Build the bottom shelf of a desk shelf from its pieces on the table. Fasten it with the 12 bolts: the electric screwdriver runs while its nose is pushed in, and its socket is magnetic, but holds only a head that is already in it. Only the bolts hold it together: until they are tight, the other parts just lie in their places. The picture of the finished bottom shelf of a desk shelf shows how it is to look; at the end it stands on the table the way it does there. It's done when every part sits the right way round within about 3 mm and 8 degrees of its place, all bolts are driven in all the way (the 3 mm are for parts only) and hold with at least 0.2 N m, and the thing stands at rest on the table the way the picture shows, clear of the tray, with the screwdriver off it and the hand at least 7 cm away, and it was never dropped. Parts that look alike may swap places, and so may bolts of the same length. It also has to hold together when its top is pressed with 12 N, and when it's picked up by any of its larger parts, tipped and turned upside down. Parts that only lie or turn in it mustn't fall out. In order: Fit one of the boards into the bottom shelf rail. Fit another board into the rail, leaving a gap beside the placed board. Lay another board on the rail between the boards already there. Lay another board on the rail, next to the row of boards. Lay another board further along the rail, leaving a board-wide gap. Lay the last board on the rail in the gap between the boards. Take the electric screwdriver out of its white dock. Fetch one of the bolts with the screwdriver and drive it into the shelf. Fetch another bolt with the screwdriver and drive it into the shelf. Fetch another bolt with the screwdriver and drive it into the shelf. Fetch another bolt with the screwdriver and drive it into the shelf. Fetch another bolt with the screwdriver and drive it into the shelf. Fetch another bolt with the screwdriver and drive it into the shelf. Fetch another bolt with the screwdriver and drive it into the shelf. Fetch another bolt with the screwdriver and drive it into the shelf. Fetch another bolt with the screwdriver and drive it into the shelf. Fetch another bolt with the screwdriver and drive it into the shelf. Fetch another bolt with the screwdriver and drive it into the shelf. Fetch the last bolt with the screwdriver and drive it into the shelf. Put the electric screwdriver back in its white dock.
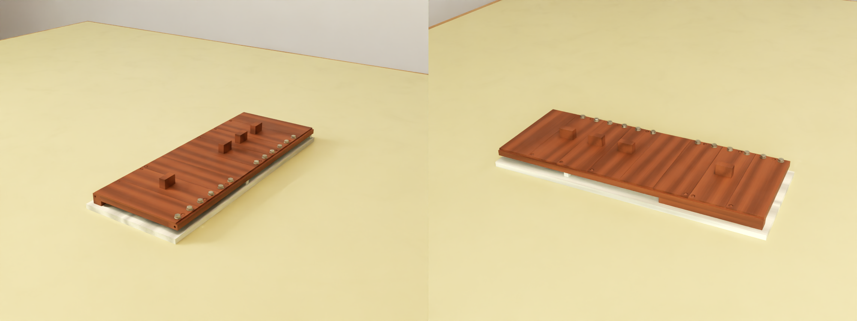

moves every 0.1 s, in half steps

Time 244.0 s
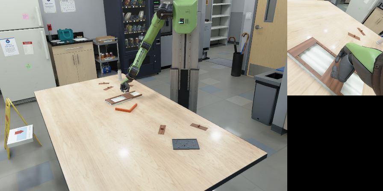C523 R453677691498597477427514567004t517533606i518561608m506543574r490540566e501587741

R504486499505536504500
R507484499505536504500
R506482498506536505500
R507480499506536505500
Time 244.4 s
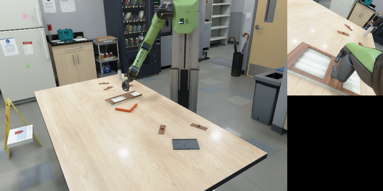C523 R454674691489598483446509584004t517533606i518561608m506543574r490540566e501589736

R507478499508536507500
R507476499508536507500
R509474498508536507500
R509478498508530507500
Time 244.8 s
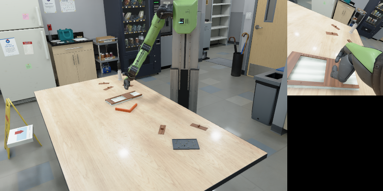C523 R455669691481598492470502595004t517533606i518561608m506543574r490540566e502591730

R507482499506524505500
R503488500504514505500
R501494502501506502500
hold
